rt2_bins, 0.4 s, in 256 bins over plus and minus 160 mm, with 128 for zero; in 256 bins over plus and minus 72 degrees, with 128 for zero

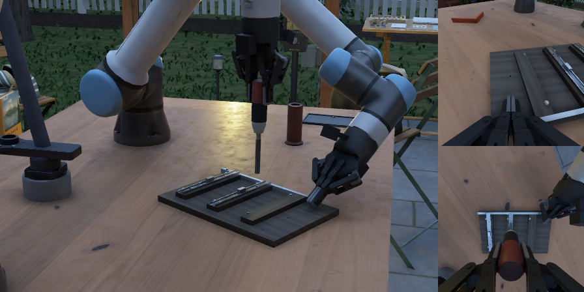R 436 89 990, 1 2 -100, 87 -50 0, 31. L 567 34 801, -50 -58 -64, -76 64 1, 0. Camera 687 -1263 1324, -23 92 -31, 97 24 0

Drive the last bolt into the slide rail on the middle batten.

0 128 129 129 128 128 128 225 128 128 130 128 128 128 255
